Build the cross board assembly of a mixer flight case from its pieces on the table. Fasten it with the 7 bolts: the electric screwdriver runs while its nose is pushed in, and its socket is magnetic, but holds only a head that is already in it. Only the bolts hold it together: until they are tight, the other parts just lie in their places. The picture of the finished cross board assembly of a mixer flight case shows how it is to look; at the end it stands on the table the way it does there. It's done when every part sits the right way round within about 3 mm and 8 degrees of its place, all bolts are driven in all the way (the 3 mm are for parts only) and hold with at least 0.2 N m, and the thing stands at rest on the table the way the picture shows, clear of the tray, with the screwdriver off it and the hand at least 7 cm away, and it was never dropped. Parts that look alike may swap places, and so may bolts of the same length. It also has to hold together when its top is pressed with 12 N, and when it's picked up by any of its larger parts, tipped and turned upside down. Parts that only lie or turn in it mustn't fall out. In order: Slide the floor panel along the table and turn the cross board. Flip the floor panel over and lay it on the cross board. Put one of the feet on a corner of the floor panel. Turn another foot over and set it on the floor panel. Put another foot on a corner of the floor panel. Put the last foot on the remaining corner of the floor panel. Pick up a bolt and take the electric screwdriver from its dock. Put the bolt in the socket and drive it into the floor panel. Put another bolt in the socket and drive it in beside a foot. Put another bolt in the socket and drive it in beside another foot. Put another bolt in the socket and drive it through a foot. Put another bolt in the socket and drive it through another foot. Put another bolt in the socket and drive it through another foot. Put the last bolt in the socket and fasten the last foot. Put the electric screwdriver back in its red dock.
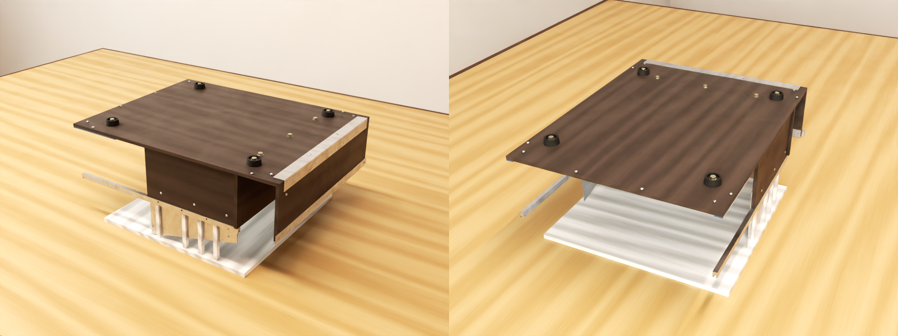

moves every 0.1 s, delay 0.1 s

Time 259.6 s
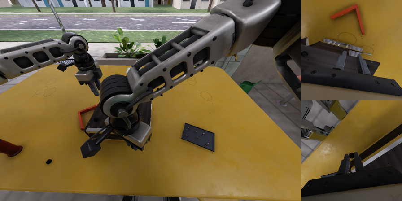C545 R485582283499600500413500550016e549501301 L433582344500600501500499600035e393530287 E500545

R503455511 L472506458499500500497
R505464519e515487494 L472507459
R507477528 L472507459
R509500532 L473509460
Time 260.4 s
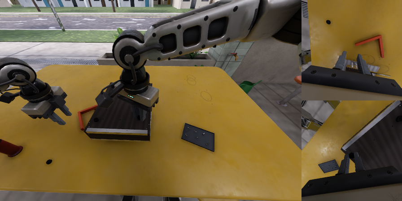C545 R490573302500600499413500549016e560500301 L409589308500600501500499600033e371531250 E500545

R503514509 L472512461
R502508505 L474515462
L476518463e503496455
Re499497499 L479525467
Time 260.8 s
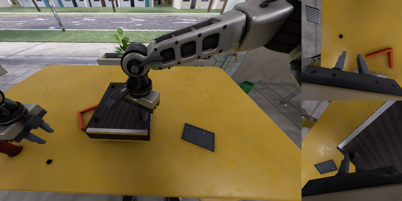C545 R491579306500600500413500549016e561504302 L398594292500600501500499600033e369529228 E500545

L481531472e505496472
Re499497500 L486532480
L492529487e501501494
L496523493
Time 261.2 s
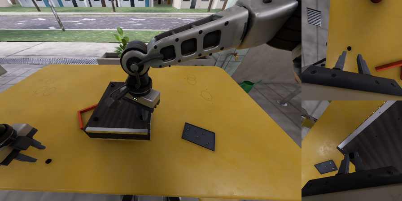C545 R491578306500600500413500550016e561504302 L391607281500600500500500600033e371526216 E500545

L499518497
L500509499
hold
hold
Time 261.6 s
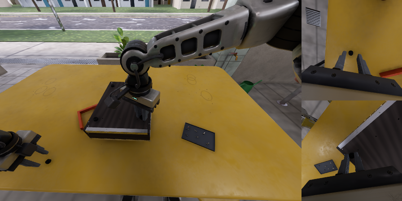C545 R491577306500600500413500549016e560503302 L390612280500600500500500600033e371526217 E500545

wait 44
R501502500 L501503500
R501508501 L504509500
R502513501 L505513499
R502513501 L504514499
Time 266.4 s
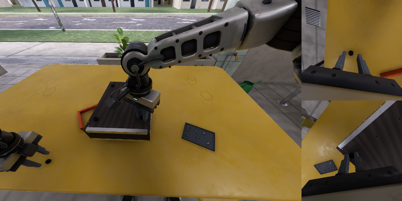C545 R491579306500600500413500550016e561504302 L391614280500600500500500600033e371526218 E500545

R502510501 L502512500
R501507501 L501511500
R500505500 L500508500
L500504501
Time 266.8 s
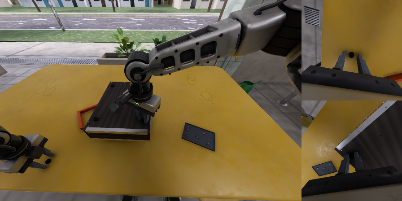C545 R492583306500600500413500550016e561506303 L392619279500600500500500600033e370527221 E500545

hold
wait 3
L500502500
R499500501 L500499500
L500498500500500500496
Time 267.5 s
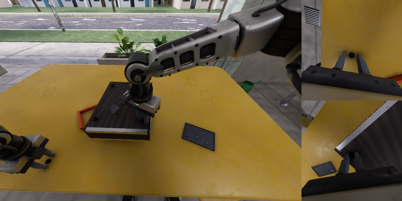C545 R492584306500600500413500550016e560506303 L392620279500600500500500600033e370527222 E500545

hold
R500500500
L500499500501500500496
hold
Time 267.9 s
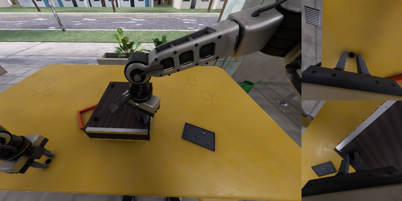C545 R492584306500600500413500550016e560506303 L392619279500600500500500600025e370527221 E500545

L500500500500500500496
hold
L500500501500500500496
hold
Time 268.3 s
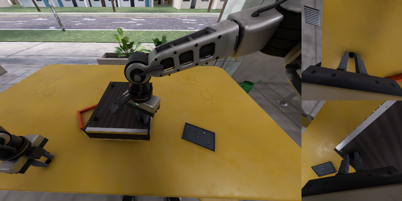C545 R492584306500600500413500550016e560506303 L392619279500600500500500600018e370527221 E500545

L500500500500500500496
hold
L500500500500500500496
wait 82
R500500500500500500516
L500496500
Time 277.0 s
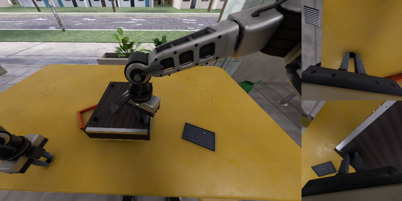C545 R492584306500600500413500550016e560506303 L392619279500600501500499600017e370527221 E500545

R500500500500500500516 L500488499
R501495500 L501478500
R502487500500501500522 L503469503
R510484500500504500500 L505460504
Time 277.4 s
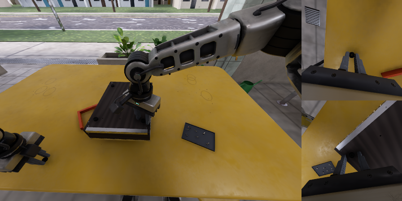C545 R492582306500600500413500550047e560506303 L393612280500600501500499600017e371526218 E500545

R523488501500509500530 L506453504e503501488
R535491501500514500500e533490490 L507449504
R542493501500517500525 L507448505e500504497
R545494501500519500500 L508448507
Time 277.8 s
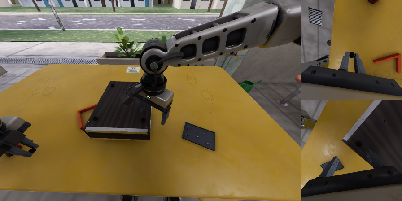C545 R503577307499600500422499563100e570502300 L395591281499600501500499600017e372525214 E500545

R547495501500519500500 L510450508
R546500501500519499500 L515454512
R543507500500519499500 L521458517
R540518500500519499500e531508483 L527467523
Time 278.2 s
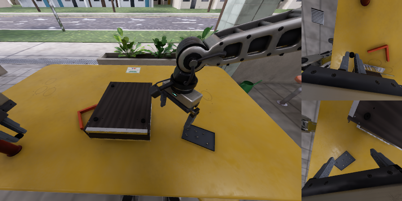C545 R523577307499600500443499582109e589501293 L400571286499600501500499600017e370527219 E500545

R536526501500519500500 L534477528
R534531501500518500500 L539487532
R534532501499518500500 L541495534
R533532500499519500500 L541499534e514499558
